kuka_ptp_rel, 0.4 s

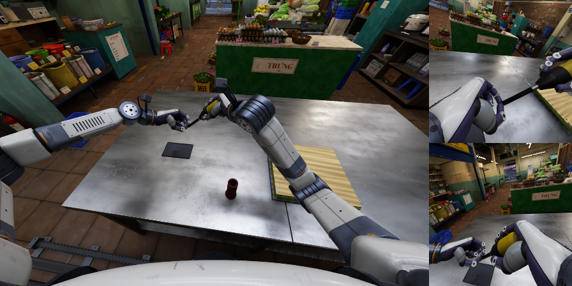R joints 45 15 -38 121 21 -83 83, 557 29 287, 25 71 -66, 97 -23 12, 27, tips 16 24 124, 24 65 125, 6 66 125, -10 43 56, -22 42 51. L joints 79 53 -91 93 129 -31 13, 585 110 188, -27 -76 -59, -95 31 4, 0, tips 17 -41 106, 19 -54 108, 7 -44 69, -10 -41 61, -21 -40 55. Torso joints 649. Base. Head 0 48. Camera 129 0 599, 67 0 -74, 0 -100 0

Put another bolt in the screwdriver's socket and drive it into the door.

R: GRIP(11.7)
L: PTP_REL {A1 -2.25, A2 -0.02, A3 1.56, A4 -1.92, A5 1.41, A6 -1.10, A7 -3.09}
L: GRIP(0.4)
